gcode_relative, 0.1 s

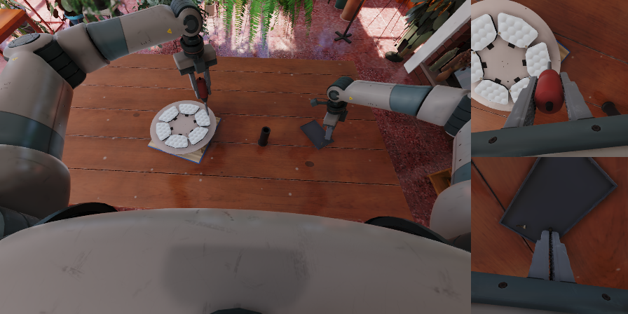R 582 -427 20, -15 -27 -95, 87 -50 0, 3. L 638 157 212, 0 0 -100, 49 -87 0, 36. Base. Camera 119 2 713, 43 2 -90, 5 -100 0

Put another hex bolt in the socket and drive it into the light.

T1 G91 G1 X0.0 Y0.0 Z0.0 A0.0 B0.0 C0.0 S6.7
T2 G91 G1 X0.0 Y0.0 Z0.0 A0.0 B0.0 C0.0 S0.2
